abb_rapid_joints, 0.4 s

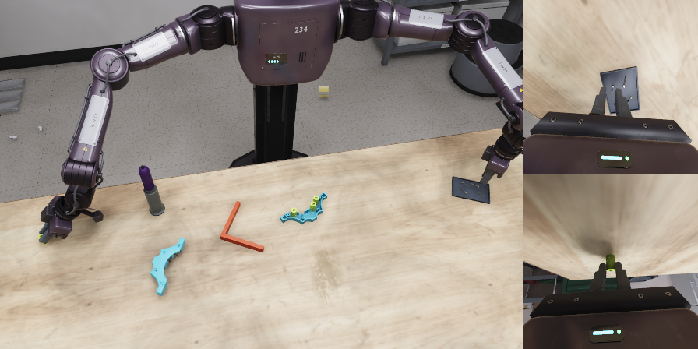R joints 86 65 -120 55 -49 -27 -16, 494 -740 31, 12 -70 -71, 98 17 0, 17. L joints 97 73 -115 62 -77 11 -48, 437 592 51, -2 -3 -100, 79 -61 0, 16. Torso joints 657. Base. Camera 1183 -183 1108, -62 6 -79, 10 99 0
T_ROB_R: MoveAbsJ [86.3,65.4,-119.9,55.4,-48.6,-26.7,-16.4], vmax, fine, tool0;
T_ROB_R: g_MoveTo 16.5;
T_ROB_L: MoveAbsJ [97.4,72.8,-114.6,62.2,-76.7,11.3,-47.8], vmax, fine, tool0;
T_ROB_L: g_MoveTo 16.1;
Set_torso [656.8];
Set_base [0.0,0.0,0.0];

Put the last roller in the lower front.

T_ROB_R: MoveAbsJ [89.3,66.2,-118.6,57.2,-52.7,-27.3,-17.2], vmax, fine, tool0;
T_ROB_R: g_MoveTo 0.2;
T_ROB_L: MoveAbsJ [97.3,72.8,-114.6,62.2,-76.7,11.3,-47.8], vmax, fine, tool0;
Set_base [-0.1,0.1,0.0];
